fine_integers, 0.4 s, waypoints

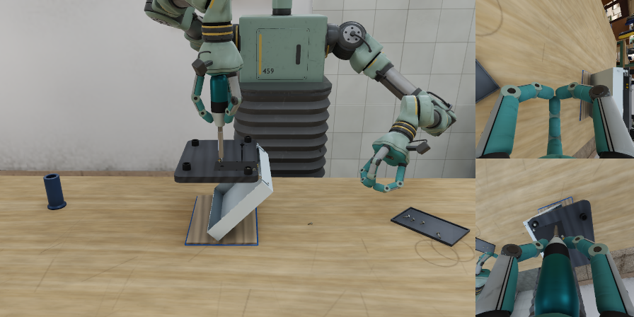R 612 -156 293, -4 2 -100, -75 -67 1, 22, tips 0 -19 146, 21 11 147, -11 9 146. L 541 191 95, 55 -54 -64, 50 -39 77, 5, tips 0 10 133, 9 -5 133, -9 -5 132. Base. Camera 1416 -90 515, -93 -4 -37, -4 100 -1
61205,-15550,29307,-28612,12793,677,2248,0,-1903,14595,2121,1133,14669,-1142,918,14572,54106,19104,9539,20793,9578,3774,460,0,1038,13283,906,-487,13260,-877,-527,13223,0,0,0

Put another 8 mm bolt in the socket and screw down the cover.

61323,-16192,27929,-28547,12917,553,768,0,626,13080,-1181,-964,12367,1661,-872,12170,54441,21524,8729,20381,13303,1844,670,0,1054,13287,1006,-587,13260,-898,-552,13221,-1,-6,-1
